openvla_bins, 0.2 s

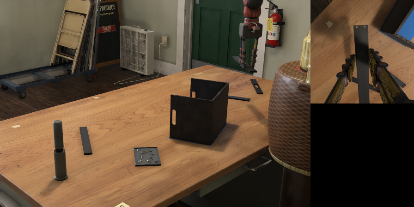R 419 -182 2009, -1 94 34, -99 4 -13, 30. Base. Camera 778, 1 -94 -34

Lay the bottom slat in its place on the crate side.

117 130 116 127 80 110 38 128 128 128
